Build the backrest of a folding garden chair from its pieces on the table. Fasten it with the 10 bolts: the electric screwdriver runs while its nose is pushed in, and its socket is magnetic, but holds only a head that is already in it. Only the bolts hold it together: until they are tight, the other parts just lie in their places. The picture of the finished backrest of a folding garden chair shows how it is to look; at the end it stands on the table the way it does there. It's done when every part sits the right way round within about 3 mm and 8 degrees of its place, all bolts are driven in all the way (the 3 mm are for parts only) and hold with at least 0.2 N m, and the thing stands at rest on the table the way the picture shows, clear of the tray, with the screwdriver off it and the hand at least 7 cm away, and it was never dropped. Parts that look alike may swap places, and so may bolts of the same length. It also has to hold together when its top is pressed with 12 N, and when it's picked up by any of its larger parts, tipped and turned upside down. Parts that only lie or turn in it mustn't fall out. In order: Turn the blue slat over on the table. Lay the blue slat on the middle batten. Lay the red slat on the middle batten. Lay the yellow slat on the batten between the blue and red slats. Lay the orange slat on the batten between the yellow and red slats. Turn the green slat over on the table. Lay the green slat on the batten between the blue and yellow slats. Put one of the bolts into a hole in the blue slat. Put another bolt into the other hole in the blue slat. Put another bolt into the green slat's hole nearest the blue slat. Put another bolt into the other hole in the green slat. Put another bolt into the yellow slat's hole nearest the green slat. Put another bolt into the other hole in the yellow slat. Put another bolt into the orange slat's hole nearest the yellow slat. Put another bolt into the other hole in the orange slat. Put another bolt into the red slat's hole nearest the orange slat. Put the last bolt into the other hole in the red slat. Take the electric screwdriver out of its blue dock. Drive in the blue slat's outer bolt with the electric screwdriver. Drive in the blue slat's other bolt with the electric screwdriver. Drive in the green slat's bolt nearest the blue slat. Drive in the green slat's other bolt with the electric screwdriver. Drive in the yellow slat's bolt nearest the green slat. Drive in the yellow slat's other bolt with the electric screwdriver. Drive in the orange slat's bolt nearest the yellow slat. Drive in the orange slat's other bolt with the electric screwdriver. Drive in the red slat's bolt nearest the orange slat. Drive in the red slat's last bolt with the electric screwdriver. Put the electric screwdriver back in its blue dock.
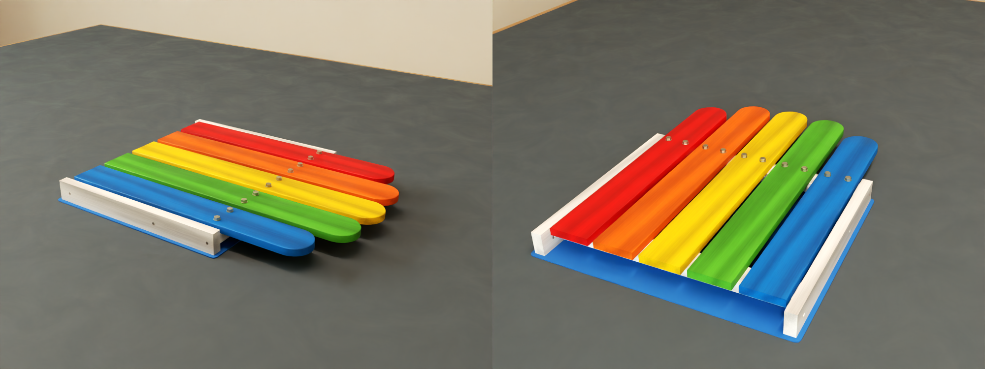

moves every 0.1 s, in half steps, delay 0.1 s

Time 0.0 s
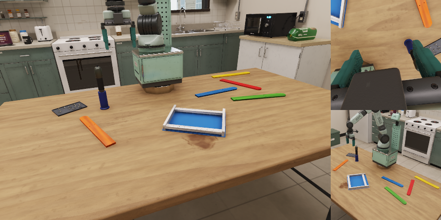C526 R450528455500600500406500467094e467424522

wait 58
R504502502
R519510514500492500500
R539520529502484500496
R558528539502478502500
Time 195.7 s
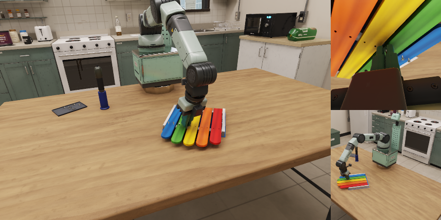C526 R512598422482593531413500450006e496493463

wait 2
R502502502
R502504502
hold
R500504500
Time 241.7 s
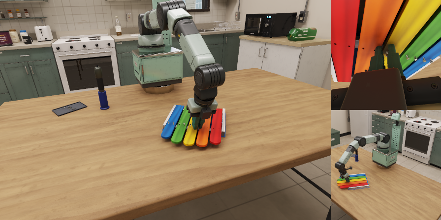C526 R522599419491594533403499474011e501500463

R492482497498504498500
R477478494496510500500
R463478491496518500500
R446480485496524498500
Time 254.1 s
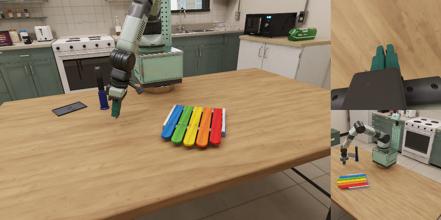C526 R445592433477597500501500600006e485467471

R580498473502470482500
R582498473502470482500
R586500472502468482500e488496501
R584502475503470484500
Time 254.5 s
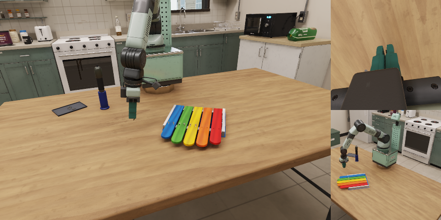C526 R466592426492600498474500597006e483465471

R582502477505470484500
R582502479507468483500
R582500479507468483500
R583500481509468485500
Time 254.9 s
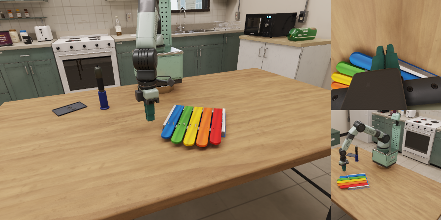C526 R484592421504600503451500587006e483468470

R581500485509470485500
R583502487509470485500
R583502485511470485500
R583502489511468487500
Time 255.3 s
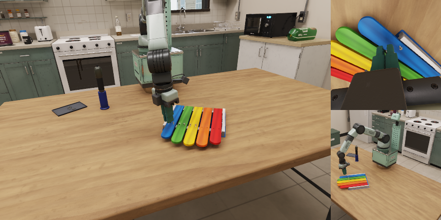C526 R500592418512599511435499576006e485474467

R580500493511468487500
R578500495513470489500
R572504494513472491500
R562508495509476491500
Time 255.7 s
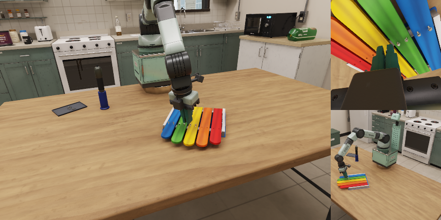C526 R518592417516596524419499558006e490485464

R550510498507484493500
R532512497504490498500
R516514499502494498500
R506512497
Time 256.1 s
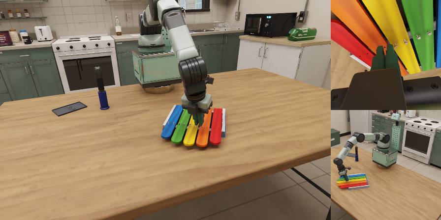C526 R525595416517594529413500550006e494493463

R500508498
hold
hold
hold
hold
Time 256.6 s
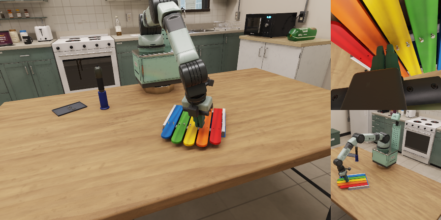C526 R525596416517594529413500550006e494494462

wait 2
R502500502
R502502504
R502504504
R504506504
R505506506
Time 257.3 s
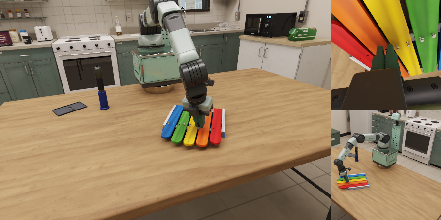C526 R526597417517594529413500550006e494494463

R502504504
R502502502
R502504502
R500504502
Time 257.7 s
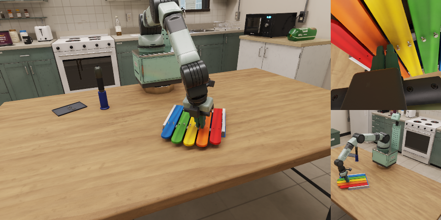C526 R526597418517594529413500550006e495494463

R498504500
R498504498
R500504498
R500504500
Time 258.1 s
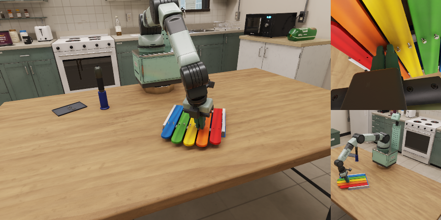C526 R526598417517594529413500550006e494495462

hold
R500500498
hold
hold
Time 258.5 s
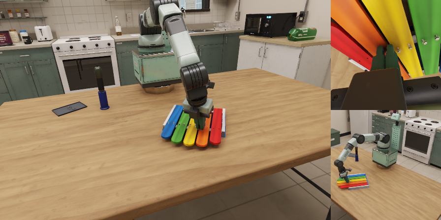C526 R526599417517594529413500550006e495495462

hold
hold
hold
hold
hold
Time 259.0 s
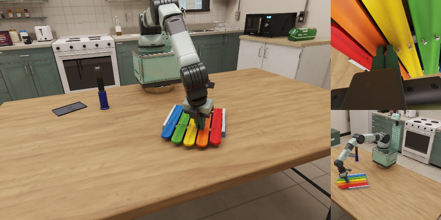C526 R526599417517594529413500550006e495495462

hold
hold
hold
hold
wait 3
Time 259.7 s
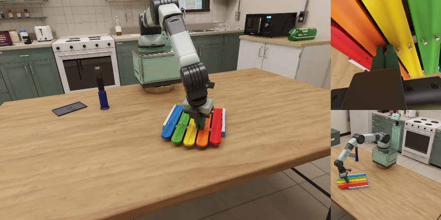C526 R526599417517594529413500550006e495495462

hold
hold
hold
hold
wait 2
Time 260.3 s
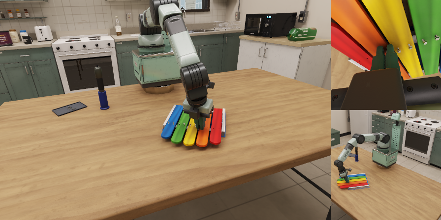C526 R526599417517594529413500550006e495495462

hold
hold
hold
hold
hold
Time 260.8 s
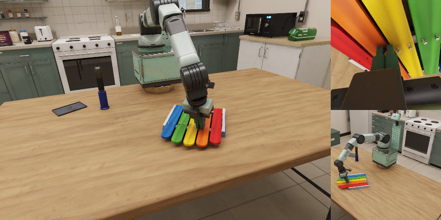C526 R526599417517594529413500550006e495495462

hold
hold
hold
hold
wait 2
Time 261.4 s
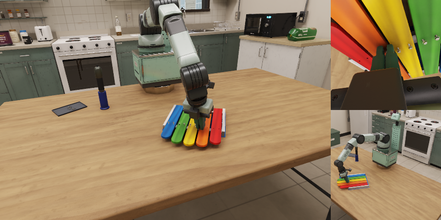C526 R526599417517594529413500550006e495495462

hold
hold
hold
hold
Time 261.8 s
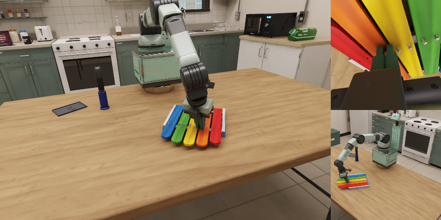C526 R526599417517594529413500550006e495495462

R500500500500500502514
R500500500500500502505
hold
hold
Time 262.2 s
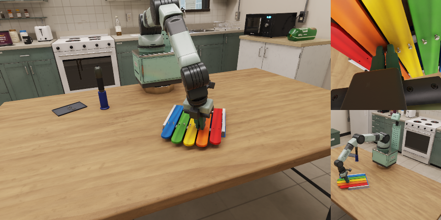C526 R526599417516594530413499550020e495495462

hold
hold
R500500500
R496490500
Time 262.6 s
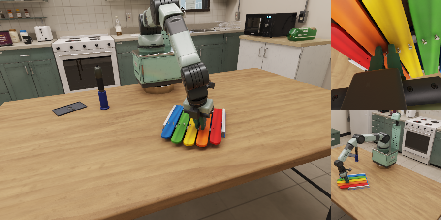C526 R526599417516594530413499550011e495495462

R488480499500502500500
R468476501500506500500e470468501
R448478505500510500500
R428480504500512500500
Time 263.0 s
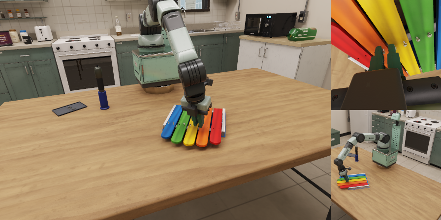C526 R521595418517594529415499553011e489489463

R416486505500514500500
R402494509500518500500
R399500511498518500500
R397502513498518500500
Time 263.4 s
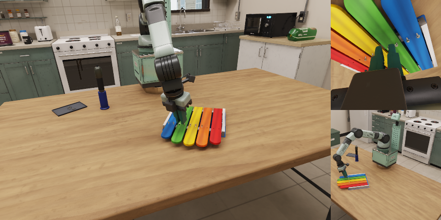C526 R499592419521594525423500564011e477481464

R403500517500516500500
R397498521500516502500
R396498523500518502500
R404498523500518500500
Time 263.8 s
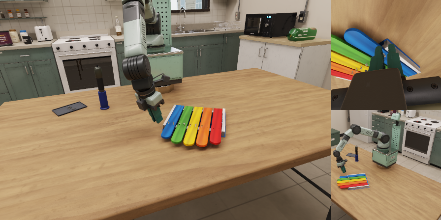C526 R479592423523595522431500572011e463476466

R408498522500516500500
R406498526500516502500
R406502530500516502500
R406502532500518500500
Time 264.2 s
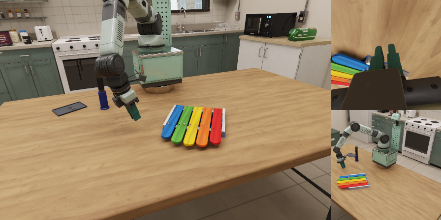C526 R458592429525595519441500581011e451473470

R407500534500518500500
R409498534500516500500
R405498538500516502500
R409498538500516502500
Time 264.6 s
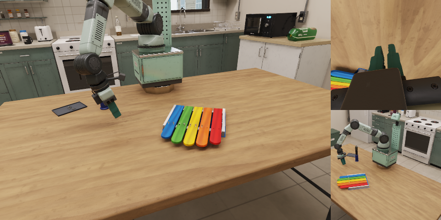C526 R437592436528595515452500588011e438472475

R411500538500518500500
R409500542500518500500
R412498546500516502500
R416500548500518502500
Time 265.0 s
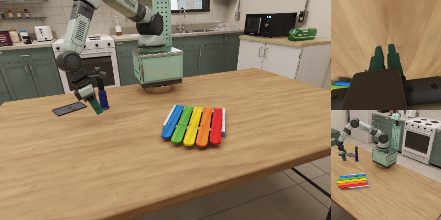C526 R417592445529595511464500593011e427471481

R416502550500518500500
R414504550500518500500
R412504548500518502500
R416500552500518502500e451508540
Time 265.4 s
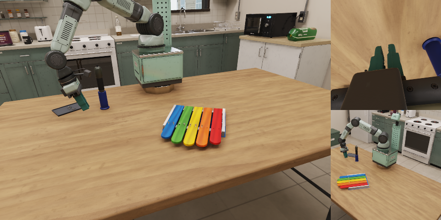C526 R398592456530595507478500597011e417473489

R421498557500518500500
R419498559500518500500
R421502557500516502500
R421508559500518502500
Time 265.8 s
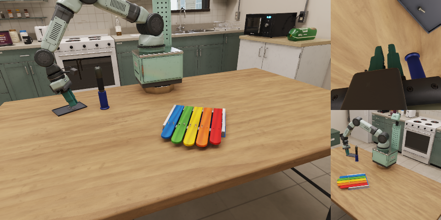C526 R380592468530595503491499600011e407475498

R427516559500518502500
R436526554500516502500
R450530545500512500500
R465526531500508500500
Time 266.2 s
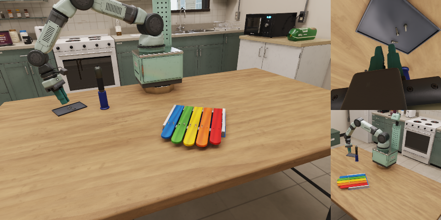C526 R365596481529596500504499600011e399482505

R478518520500506502500
R491508509
hold
R500500500
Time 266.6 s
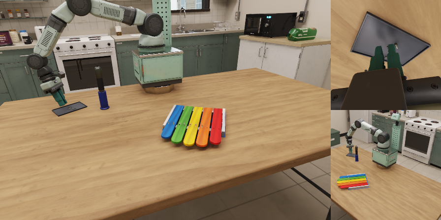C526 R361599484529596499507499600011e397484506

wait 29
R504502502500500496500
R512504501499500492500
R522506502499502488500
R530510501499502484500
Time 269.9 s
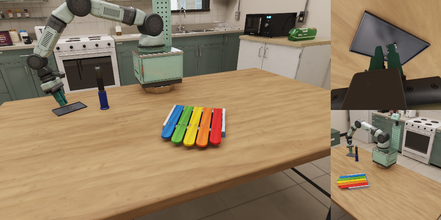C526 R363600484532595498507499600011e396486507

R534510503498500480500
R530508501498500482500
R524510500499502486500
R516510499499502492500
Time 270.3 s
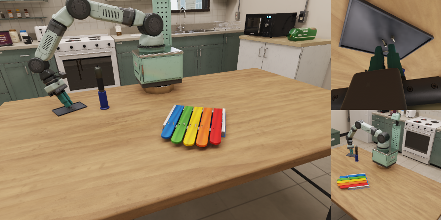C526 R370602485544590497508500600011e394489508

R508508499
R502506500
R500504500
R500502498
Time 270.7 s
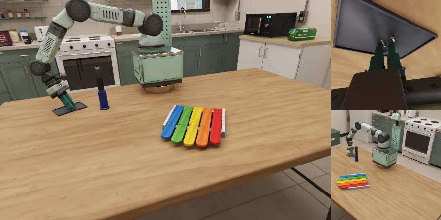C526 R371603485547588496509500600011e394491508

R500502498500500500489
hold
hold
R500500500
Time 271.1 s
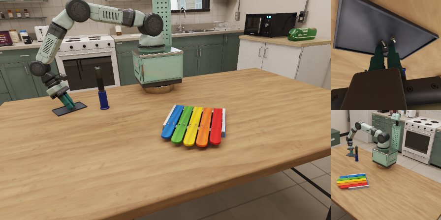C526 R371604484547588496509500600006e394491508

hold
R502496500
R502492502500498500500
R501490508500492500500
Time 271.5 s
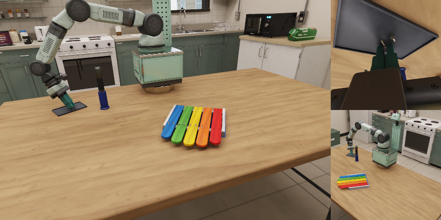C526 R372603485547588497507500600006e394490508

R499492514500486498500
R498494522500478498500
R497496532500470500500
R497498536500464500500
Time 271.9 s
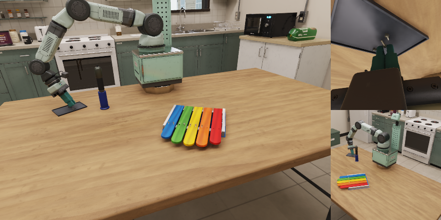C526 R371602489547588504492500600006e394489508

R499500536500464500500
R501504530500472500500
R498508522500478500500
R497510512502486500500
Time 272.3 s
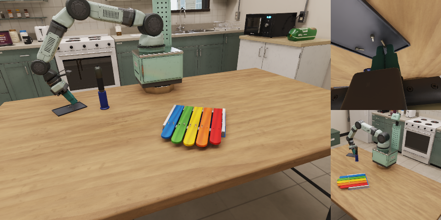C526 R371603496545588514469500595006e394489508

R498508504
R500506502
R500506500
R500504500
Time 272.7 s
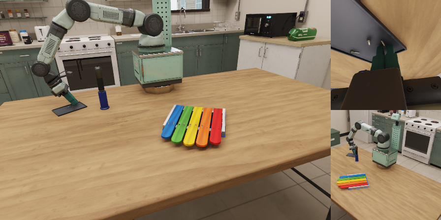C526 R371604497545588516467499594006e394491508

R500502500498500500514
R500502502498500500506
hold
hold
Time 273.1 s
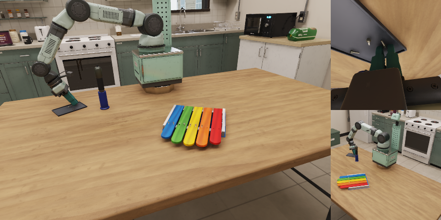C526 R371604497545588515467500594012e394490508

hold
R500496498500500502500
R500490498498498504500
R498488498497496510500
R496488498495496516500
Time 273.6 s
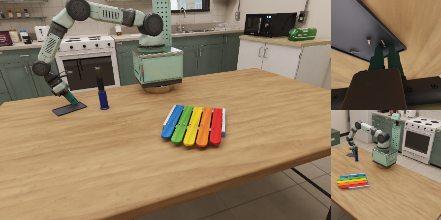C526 R371603497542589515466500594012e395487508

R494492499492494523500
R494494497489494529500
R494494497487492531500
R494494497487492533500
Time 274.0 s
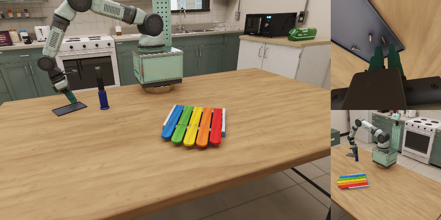C526 R369601496524597510462500593012e399476508

R494494497485492533500
R494494497485492531500
R492496499485492531500
R492496497485492531500
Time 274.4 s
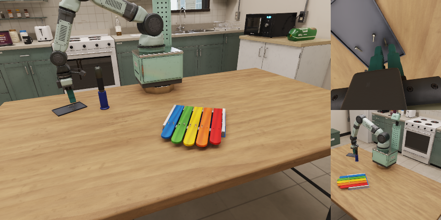C526 R368600496499600499457500590012e403468511

R494494497485492531500
R494494497483492532500
R494496497484492527500
R494496499486494523500
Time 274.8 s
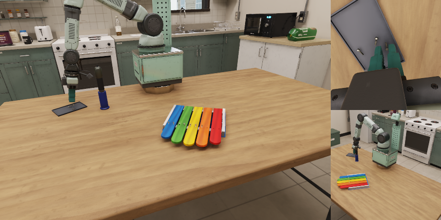C526 R366599495476596487451500587012e402465516

R496496500489496517500
R496498500493498511500
R498500498497498506500
hold
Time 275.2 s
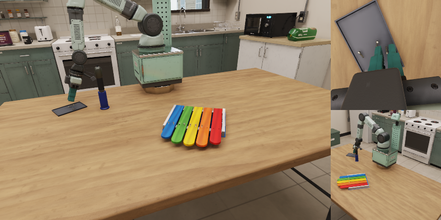C526 R365598495466592479449500586012e400465520

hold
hold
hold
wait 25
R500502500497500506500
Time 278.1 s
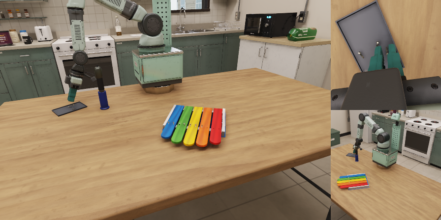C526 R365598495465591479448500586012e400465520

R500502500491502513500
R502502500488502519500
R502504500486502523500
R502506500484502525500
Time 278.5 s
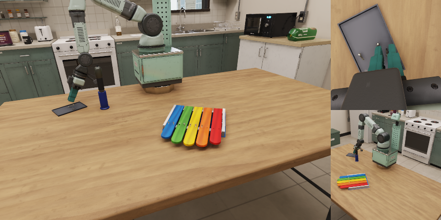C526 R366599495453584472449500586012e397469521

R500504500484502527500
R502504500485502529500
R502506500484502527500
R502506500486500523500
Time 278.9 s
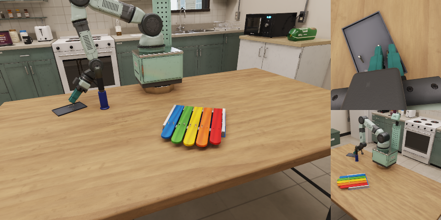C526 R366600495437569464451500587012e393479521

R500506500488500521500
R500508500491502515500
R500510500495502508500
R500508500497500506500
